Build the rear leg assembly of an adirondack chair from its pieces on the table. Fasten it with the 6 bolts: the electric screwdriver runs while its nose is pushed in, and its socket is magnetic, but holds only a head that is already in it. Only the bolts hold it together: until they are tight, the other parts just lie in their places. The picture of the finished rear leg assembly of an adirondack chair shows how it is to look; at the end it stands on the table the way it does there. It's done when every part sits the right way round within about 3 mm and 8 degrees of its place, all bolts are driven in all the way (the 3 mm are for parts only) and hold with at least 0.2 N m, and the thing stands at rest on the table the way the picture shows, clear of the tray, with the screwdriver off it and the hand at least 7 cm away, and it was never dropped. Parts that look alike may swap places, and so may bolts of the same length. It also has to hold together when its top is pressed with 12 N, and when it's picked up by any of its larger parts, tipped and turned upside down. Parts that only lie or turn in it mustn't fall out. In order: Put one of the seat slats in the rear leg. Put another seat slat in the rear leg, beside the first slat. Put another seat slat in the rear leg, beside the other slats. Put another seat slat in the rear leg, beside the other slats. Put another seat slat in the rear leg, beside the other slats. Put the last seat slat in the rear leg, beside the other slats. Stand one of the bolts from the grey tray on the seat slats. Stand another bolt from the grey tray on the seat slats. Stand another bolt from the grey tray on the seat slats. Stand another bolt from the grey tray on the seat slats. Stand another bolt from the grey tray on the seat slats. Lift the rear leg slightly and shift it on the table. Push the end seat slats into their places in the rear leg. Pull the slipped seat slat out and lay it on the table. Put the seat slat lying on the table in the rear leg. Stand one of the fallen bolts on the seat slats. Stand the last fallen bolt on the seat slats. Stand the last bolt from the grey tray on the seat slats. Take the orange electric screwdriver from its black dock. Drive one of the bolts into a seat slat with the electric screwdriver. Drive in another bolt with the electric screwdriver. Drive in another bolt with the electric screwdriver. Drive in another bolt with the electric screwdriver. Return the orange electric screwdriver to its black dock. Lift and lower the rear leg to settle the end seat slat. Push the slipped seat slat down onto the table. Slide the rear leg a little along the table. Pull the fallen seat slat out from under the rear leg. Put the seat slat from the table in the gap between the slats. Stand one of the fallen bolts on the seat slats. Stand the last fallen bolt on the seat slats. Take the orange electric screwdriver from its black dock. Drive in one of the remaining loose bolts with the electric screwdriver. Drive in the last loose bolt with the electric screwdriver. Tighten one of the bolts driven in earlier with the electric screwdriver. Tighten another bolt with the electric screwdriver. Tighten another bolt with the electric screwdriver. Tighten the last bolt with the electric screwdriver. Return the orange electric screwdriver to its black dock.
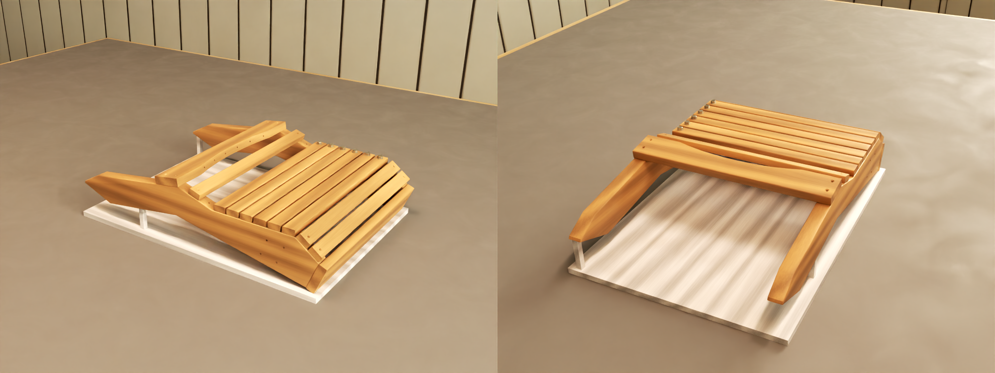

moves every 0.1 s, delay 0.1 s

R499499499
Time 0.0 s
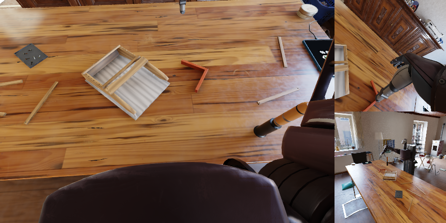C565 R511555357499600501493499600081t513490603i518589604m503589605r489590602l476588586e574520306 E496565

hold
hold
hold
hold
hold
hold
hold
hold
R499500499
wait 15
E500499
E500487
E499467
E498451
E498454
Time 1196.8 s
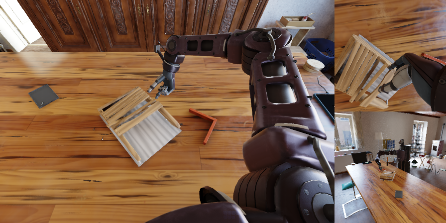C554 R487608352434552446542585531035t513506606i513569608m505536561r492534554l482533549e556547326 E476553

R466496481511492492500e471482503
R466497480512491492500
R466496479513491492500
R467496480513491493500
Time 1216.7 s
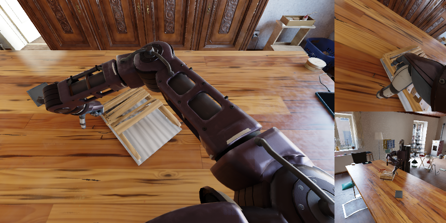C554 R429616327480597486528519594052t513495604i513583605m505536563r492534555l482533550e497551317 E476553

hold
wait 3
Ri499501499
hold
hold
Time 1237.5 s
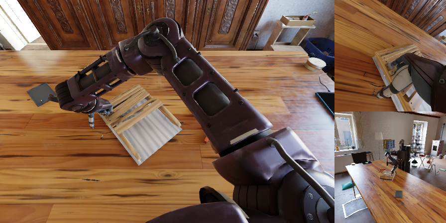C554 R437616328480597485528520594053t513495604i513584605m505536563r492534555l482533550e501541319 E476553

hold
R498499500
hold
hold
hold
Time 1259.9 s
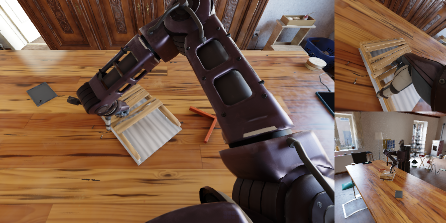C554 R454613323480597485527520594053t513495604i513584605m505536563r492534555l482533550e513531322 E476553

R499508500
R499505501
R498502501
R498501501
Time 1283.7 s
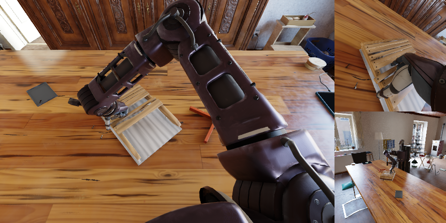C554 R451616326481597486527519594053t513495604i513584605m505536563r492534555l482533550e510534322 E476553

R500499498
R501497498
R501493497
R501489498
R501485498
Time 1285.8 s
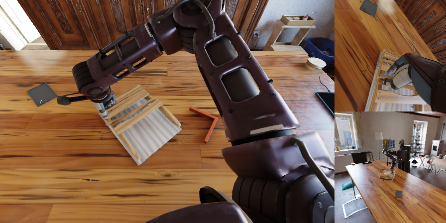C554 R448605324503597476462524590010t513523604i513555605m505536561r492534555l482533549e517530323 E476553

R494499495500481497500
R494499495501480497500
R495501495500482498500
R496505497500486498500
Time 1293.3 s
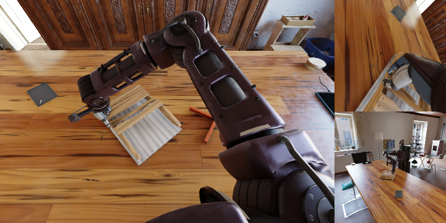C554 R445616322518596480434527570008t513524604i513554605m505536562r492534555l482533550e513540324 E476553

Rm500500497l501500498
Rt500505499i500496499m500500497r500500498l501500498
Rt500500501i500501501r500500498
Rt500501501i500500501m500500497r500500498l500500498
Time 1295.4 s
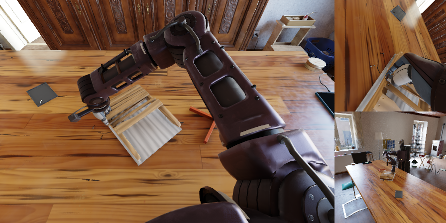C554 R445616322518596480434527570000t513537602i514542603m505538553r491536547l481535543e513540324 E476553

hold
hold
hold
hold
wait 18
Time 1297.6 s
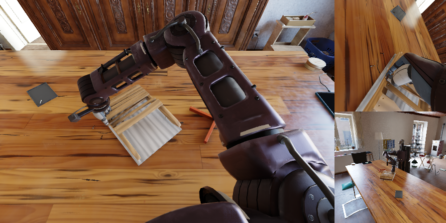C554 R445616322518596480434527570000t513537602i514542603m505538553r491536547l481535543e513540324 E476553

hold
hold
hold
hold
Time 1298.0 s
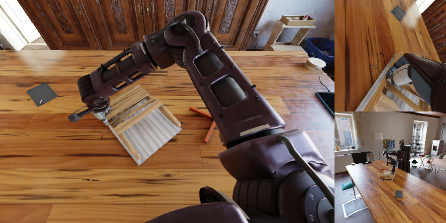C554 R445616322518596480434527570000t513537602i514542603m505538553r491536547l481535543e513540324 E476553

hold
hold
hold
hold
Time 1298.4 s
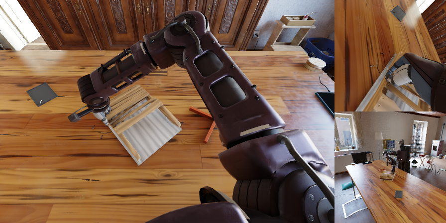C554 R445616322518596480434527570000t513537602i514542603m505538553r491536547l481535543e513540324 E476553

hold
hold
hold
hold
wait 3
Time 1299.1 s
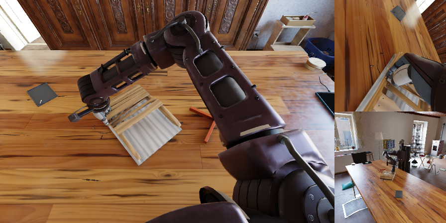C554 R445616322518596480434527570000t513537602i514542603m505538553r491536547l481535543e513540324 E476553

hold
hold
hold
hold
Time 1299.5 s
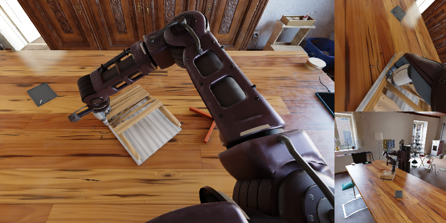C554 R445616322518596480434527570000t513537602i514542603m505538553r491536547l481535543e513540324 E476553

hold
hold
hold
hold
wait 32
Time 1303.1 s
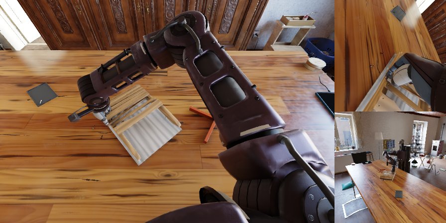C554 R445616322518596480434527570000t513537602i514542603m505538553r491536547l481535543e513540324 E476553

hold
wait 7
Rt501508497i501492497
Rt503520490i504481489m500500501r500500501l501499501
R500499499t505531478i507471477
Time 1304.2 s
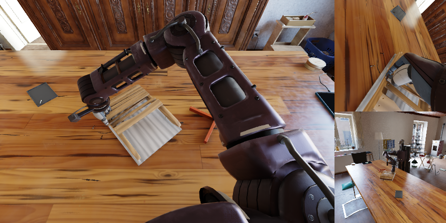C554 R445616322518596480434527570000t513537602i514542603m505538553r491536547l481535543e513540324 E476553

Rt506530479i507471478
R500498500t508527482i506475481
Rt508519487i503486490m500500499r500500499
R500498499i502492495
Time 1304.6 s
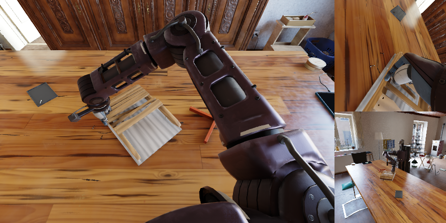C554 R445616322518596480434527570000t510550595i518525593m505538553r491536548l482534544e513540324 E476553

R500500498t508516489i502491493l500501499
Rt507516489i502490490
Ri503490490
Rt506515490
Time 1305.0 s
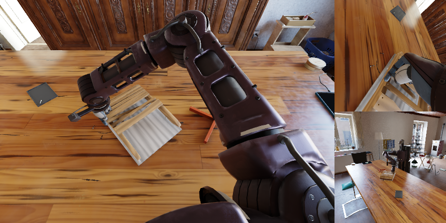C554 R446616322518596480434527570000t511552594i518524593m505539554r491536547l482535543e513540324 E476553

Rt506514491i502493495m500499500
Rt506513491i501495496
Ri501496497
hold
hold
hold
hold
Rt505512492
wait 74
R499498499
R500496499
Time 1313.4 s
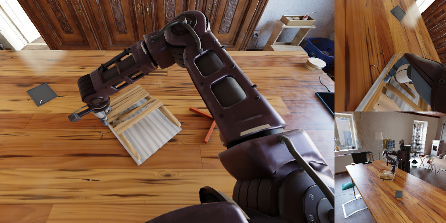C554 R446616322518596480434527570000t511554594i519520590m505541554r491536547l482535543e513540324 E476553

R500493499
R500490499
R500487499
R500486499
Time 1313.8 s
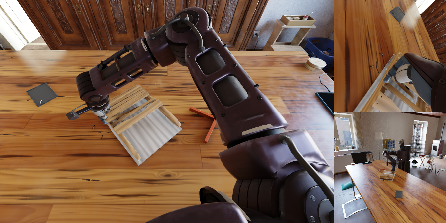C554 R446613322518596480434527570000t511554594i519520590m505541554r491536547l482535543e514538324 E476553

R500489500
R499494500
hold
R499499499
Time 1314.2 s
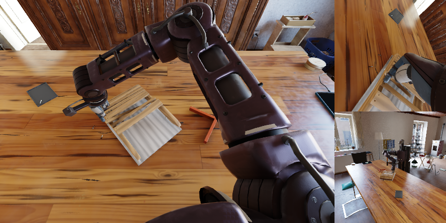C554 R446610322518596480434527570000t511554594i519520590m505541554r491536547l482535543e515536324 E476553

hold
Rt505513491m500499500
Rt502506496i499502502m500498501r500500501l500500501
Rt501487506i496521512m500498502
Rt498469510i494537514m500497505r500499505l501497505
Rt502462510i495540512m500495507r500498507l500498504
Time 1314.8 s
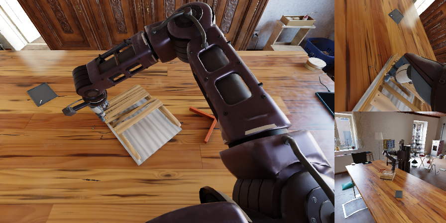C554 R445609322518596480434527570000t510550595i517526595m505540555r491536548l482535544e515536324 E476553

Rt503467507i496534507m500497506l500499503
Rt504480503i498519502r500499504l500500501
Rt502492501l500500503
Rl500500501
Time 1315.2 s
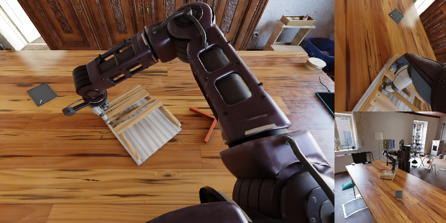C554 R445609322518596480434527570024t511515604i513565605m505536562r491534555l482533547e515536324 E476553

Rt501499500l500500502
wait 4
Rt500506500i500495501
R500499499502500502500i500495500
R499499500505501504500i500495500
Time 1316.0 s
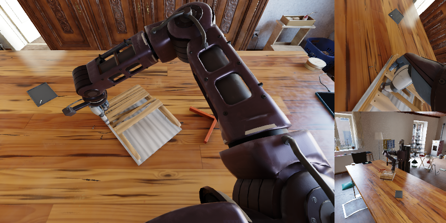C554 R445609322518596480434527570023t513515605i512564606m505536562r491534555l482533550e515536324 E476553

R499500502508501507500i500497499
R498500503510501509500t501513497i502486497m500500499r500500499l500500499
R498500503511501510500t502524492i503475492m500500497r500500497l500500498
R497499502510501510500t503530488i504471488l501500498e504500501
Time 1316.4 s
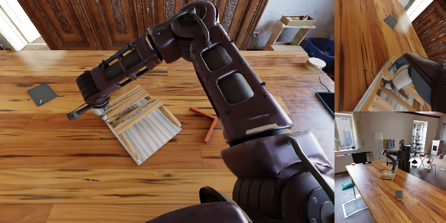C554 R445610324508599491433512573009t513524604i514555604m505536562r491534555l482533549e516536324 E476553

R498499501507501507500t499491502i499509503m500500501r500500501l500500501
R498499500505501505500
Rt499485504
hold
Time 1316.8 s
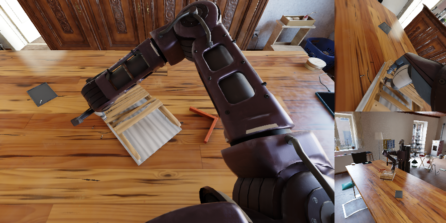C554 R444610325499600500433500574009t513524604i514555605m505536562r491533555l482533550e518536325 E476553

Ri499502500
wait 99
R500499499t500490500i500510500
R500497499t500478500i500522500
R500495499499502500500t500477500i500523500
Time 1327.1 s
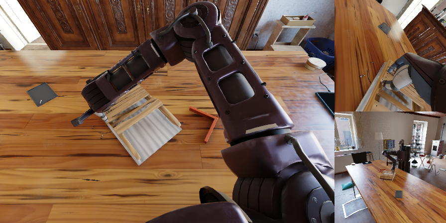C554 R444610325499600500433499574018t513518604i513560606m505536562r491534555l482533550e518536325 E476553

R501494499498507500500
R502496498497513500500
R502498497497517499500
R502500497496519499500t500499500
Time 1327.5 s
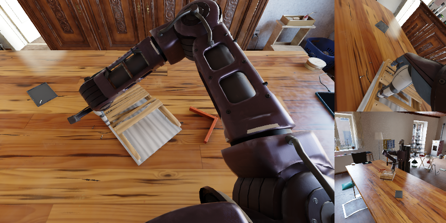C554 R444608325499600498440501580052t513496605i513583606m505536562r491534555l482533550e517535324 E476553

R502500497496519500500
R503500497495520501500e493500498
R504500498496520501500
R504500498496520501500e493497497
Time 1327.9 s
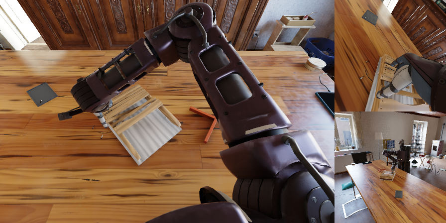C554 R445608324497600492462506592053t513495604i513583605m505536562r491534555l482533550e515536324 E476553

R503501497496519501500e492494496
R503500497496519502500e491492495
R504500496496520502500e492492496
R504500496496520502500e492491495
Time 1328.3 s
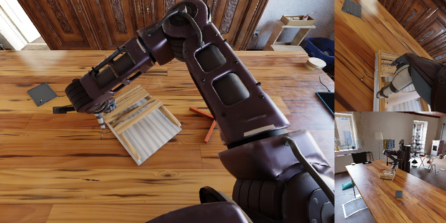C554 R446608323493599488487511599053t513495605i513583605m505536562r491534555l482533550e512534322 E476553

R504500497496519502500e493492495
R503500497496519503500e494493495
R503500497497518503500e494492495
R502502497498515502500e493493495
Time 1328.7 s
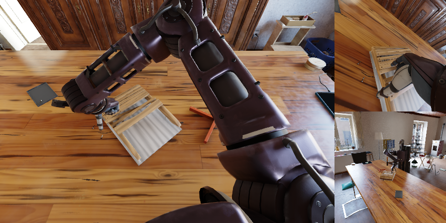C554 R447608322486598485513517598053t513495605i513583605m505536562r491534555l482533550e509531321 E476553

R501507497498510501500
R500509498
R500508499
R500504499
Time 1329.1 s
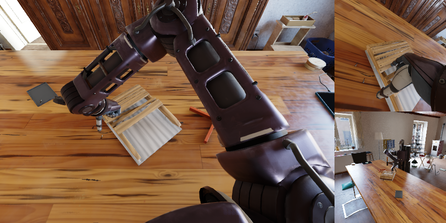C554 R448610321481597485528520594053t513495605i513583605m505536562r491534555l482533550e507531320 E476553

hold
hold
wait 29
R500500499
R500502499
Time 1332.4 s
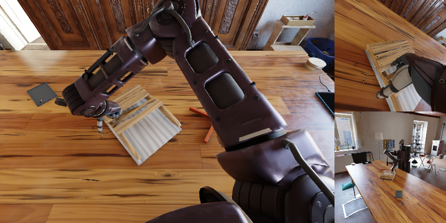C554 R448611321481597485527520594053t513495605i513583605m505536562r491534555l482533550e507531320 E476553

R500504499
R499505499500501501500
R499505500
R499506500500501501500
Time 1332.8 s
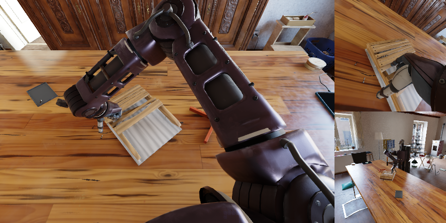C554 R448613321481597485528520594053t513495605i513583605m505536562r491534555l482533550e507532320 E476553

R500506499
R500505499500500501500
hold
hold
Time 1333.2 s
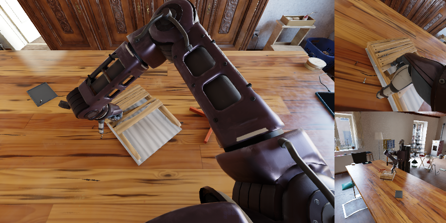C554 R447615321479597485528521594053t513495605i513583605m505536562r491534555l482533550e507534320 E476553

R500500499
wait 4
R500501499
hold
R500501499
R500501499
